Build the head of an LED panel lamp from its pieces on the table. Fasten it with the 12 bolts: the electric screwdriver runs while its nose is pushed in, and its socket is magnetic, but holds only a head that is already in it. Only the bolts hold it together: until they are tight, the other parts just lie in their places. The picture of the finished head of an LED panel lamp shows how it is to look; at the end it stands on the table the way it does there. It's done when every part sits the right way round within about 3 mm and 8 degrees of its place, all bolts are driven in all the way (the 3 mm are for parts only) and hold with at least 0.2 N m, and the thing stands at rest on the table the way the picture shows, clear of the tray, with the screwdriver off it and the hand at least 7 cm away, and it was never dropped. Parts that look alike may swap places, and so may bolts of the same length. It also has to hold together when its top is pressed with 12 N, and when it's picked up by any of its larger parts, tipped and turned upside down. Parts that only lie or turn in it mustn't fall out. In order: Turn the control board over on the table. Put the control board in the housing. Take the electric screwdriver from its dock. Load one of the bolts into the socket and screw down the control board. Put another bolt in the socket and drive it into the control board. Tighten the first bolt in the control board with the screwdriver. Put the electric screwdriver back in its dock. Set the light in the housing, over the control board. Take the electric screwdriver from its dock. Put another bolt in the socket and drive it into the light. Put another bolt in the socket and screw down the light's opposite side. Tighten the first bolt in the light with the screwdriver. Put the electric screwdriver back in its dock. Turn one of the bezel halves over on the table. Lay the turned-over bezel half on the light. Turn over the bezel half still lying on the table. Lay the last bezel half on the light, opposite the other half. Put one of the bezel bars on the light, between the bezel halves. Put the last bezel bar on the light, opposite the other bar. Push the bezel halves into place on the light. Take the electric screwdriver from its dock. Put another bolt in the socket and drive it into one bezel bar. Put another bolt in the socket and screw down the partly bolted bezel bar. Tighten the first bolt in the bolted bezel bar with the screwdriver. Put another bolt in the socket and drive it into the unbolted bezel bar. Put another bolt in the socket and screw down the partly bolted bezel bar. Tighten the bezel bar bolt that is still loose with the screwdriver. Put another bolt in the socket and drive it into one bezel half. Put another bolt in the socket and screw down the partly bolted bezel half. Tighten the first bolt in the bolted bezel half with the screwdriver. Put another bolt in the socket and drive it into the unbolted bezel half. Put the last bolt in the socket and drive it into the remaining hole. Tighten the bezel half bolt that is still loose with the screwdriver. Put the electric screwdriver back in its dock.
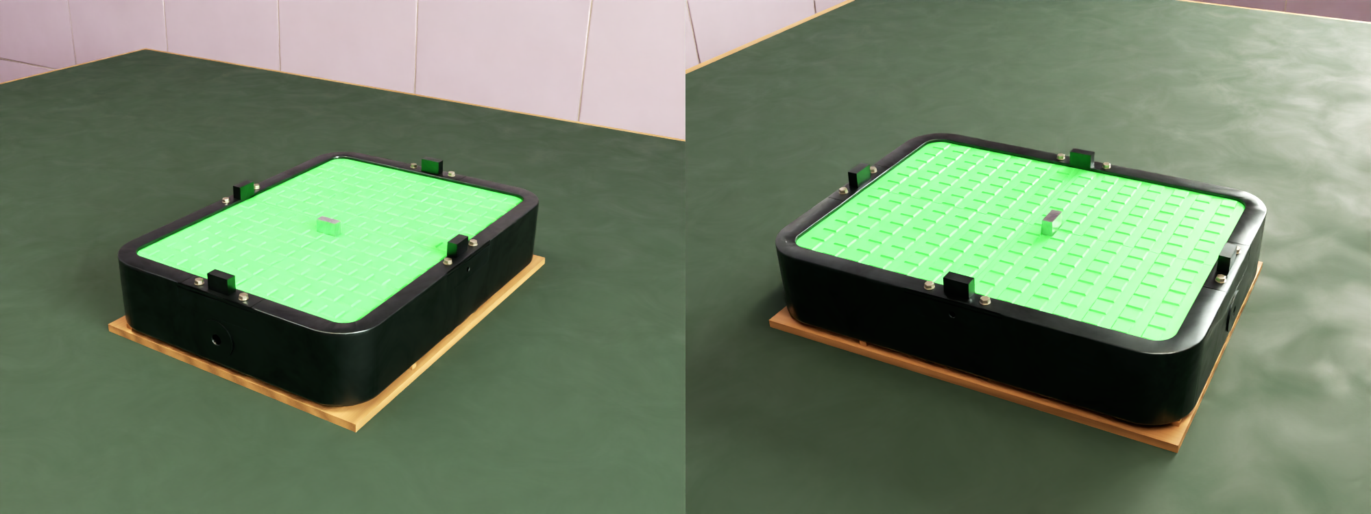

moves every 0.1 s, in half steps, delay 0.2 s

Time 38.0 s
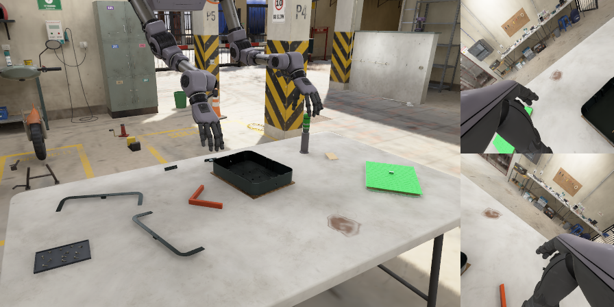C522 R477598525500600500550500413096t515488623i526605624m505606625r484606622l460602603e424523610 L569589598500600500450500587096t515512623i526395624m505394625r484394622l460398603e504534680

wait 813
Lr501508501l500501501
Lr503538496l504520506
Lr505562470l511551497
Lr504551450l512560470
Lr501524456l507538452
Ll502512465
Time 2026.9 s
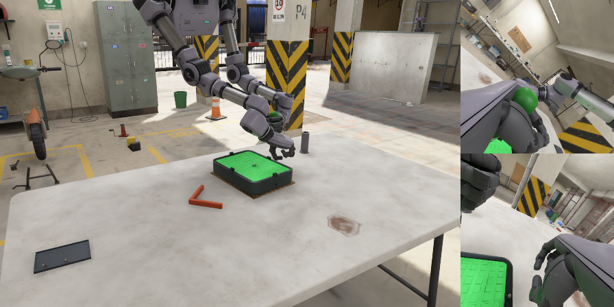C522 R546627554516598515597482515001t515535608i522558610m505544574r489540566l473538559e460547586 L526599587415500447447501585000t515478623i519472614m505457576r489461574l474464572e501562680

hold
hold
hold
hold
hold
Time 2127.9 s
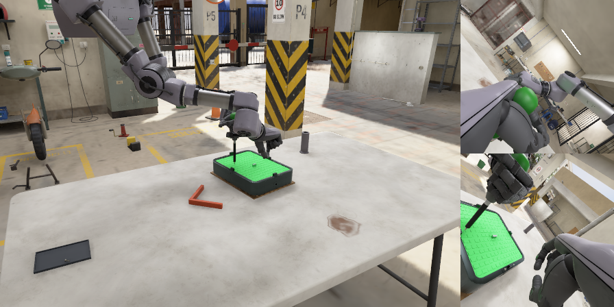C522 R529613532530594517542471586001t515535608i522558610m505544574r489541566l473538560e433544513 L490591549453499412412501547000t515479623i519472614m505457576r489461574l474464572e420559617

hold
hold
Li499514487
hold
hold
Li499515487
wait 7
L500504498
L500510498
L501516496
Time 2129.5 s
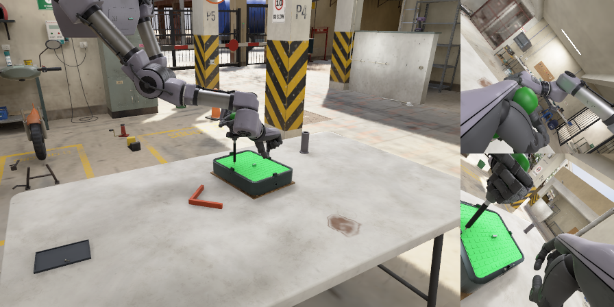C522 R529613532530594517542471586001t515535608i522558610m505544574r489541566l473538560e433544513 L490591549453499412412501547000t515478623i519472614m505457576r489461574l474464572e420559617

L501520496
L499522496
L499522498
L500518500
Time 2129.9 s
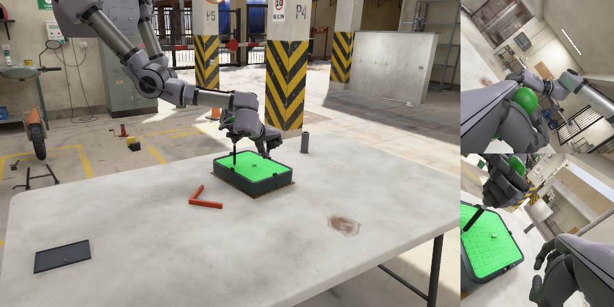C522 R529613532530594517542471586001t515535608i522558610m505544574r489541566l473538560e433544514 L490595549453499412412501547000t515478623i519472614m505457576r489461574l474464572e423558617

L502512500
L500506500
hold
hold
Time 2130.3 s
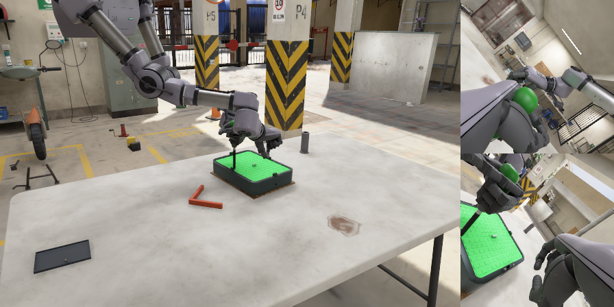C522 R529613532530594517542471586001t515535608i522558610m505544574r489541566l473538560e433544514 L490599548453499412412501547000t515478623i519472614m505457576r489461574l474464572e425557616

Li499514487
hold
hold
Li499515487
hold
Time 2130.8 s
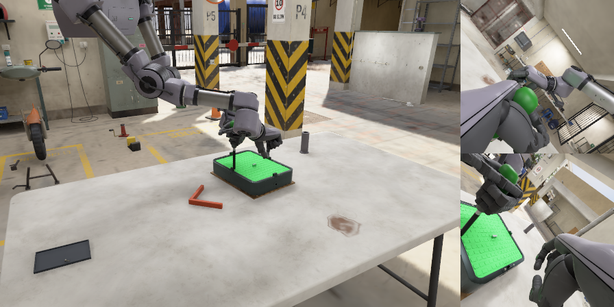C522 R529613532530594517542471586001t515535608i522558610m505544574r489541566l473538560e433544513 L490599548453499412412501547000t515478623i519472614m505457576r489461574l474464572e425557616

hold
hold
hold
hold
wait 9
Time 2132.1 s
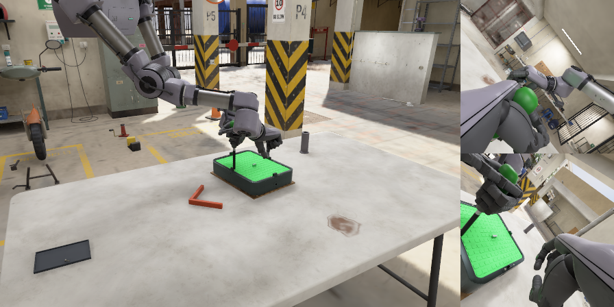C522 R529613532530594517542471586001t515535608i522558610m505544574r489541566l473538560e433544513 L490599548453499412412501547000t515478623i519472614m505457576r489461574l474464572e425557616

hold
hold
hold
Li499514487
hold
hold
Li499515487
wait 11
B501502498
B502504496
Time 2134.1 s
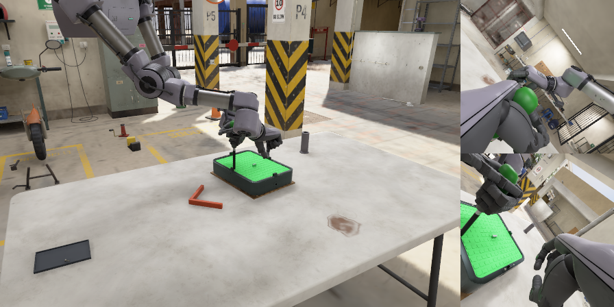C522 R529613532530594517542471586001t515535608i522558610m505544574r489541566l473538560e433544513 L490599548453499412412501547000t515478623i519472614m505457576r489461574l474464572e425557616

hold
hold
hold
hold
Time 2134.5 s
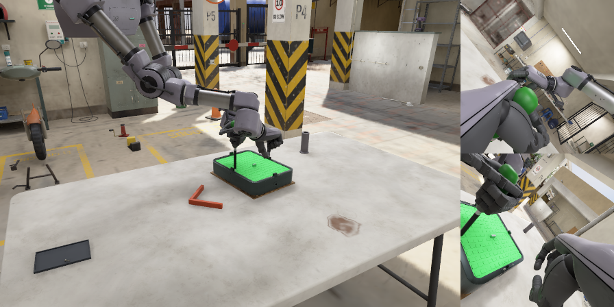C522 R529613532530594517542471586001t515535608i522558610m505544574r489541566l473538560e434544514 L491599549452499412412501548000t515478623i519472614m505457576r489461574l474464572e426557617

hold
Li499514487
hold
hold
Li499515487
